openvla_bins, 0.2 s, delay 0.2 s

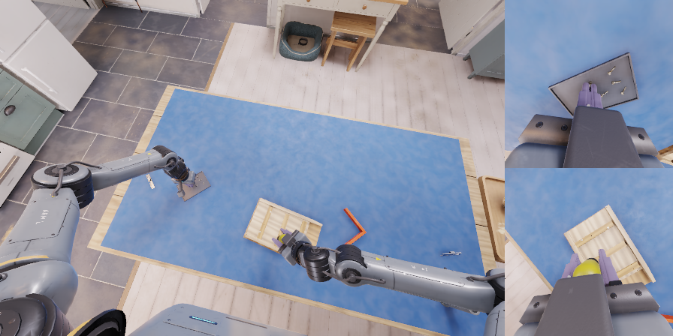R 103 257 709, -36 -1 93, 70 -66 27, 36. L -310 80 952, 0 39 92, 100 4 -2, 2. Base. Camera 931, 0 -36 -93

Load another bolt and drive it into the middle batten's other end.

128 128 128 128 128 128 1 128 128 128 128 128 128 0 128 128 128
